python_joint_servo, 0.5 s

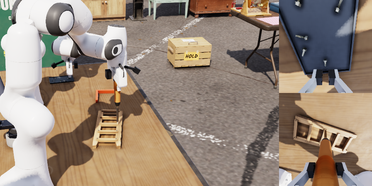R joints 28 5 14 128 -2 46 41, 461 -2 233, 1 0 -100, 5 -100 0, 34. L joints -43 18 -5 155 11 7 -63, 309 663 31, 0 0 -100, 9 100 0, 10. Camera 111 -1511 940, 26 86 -43, 96 -28 2
right.servo_j([0.481, 0.092, 0.251, 2.233, -0.036, 0.811, 0.709])
right.gripper.move(0.034)
left.servo_j([-0.750, 0.312, -0.084, 2.708, 0.190, 0.129, -1.107])
left.gripper.move(0.010)

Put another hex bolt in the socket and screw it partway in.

right.servo_j([0.480, 0.093, 0.250, 2.237, -0.035, 0.806, 0.706])
right.gripper.move(0.000)
left.servo_j([-0.768, 0.339, -0.065, 2.702, 0.204, 0.107, -1.112])
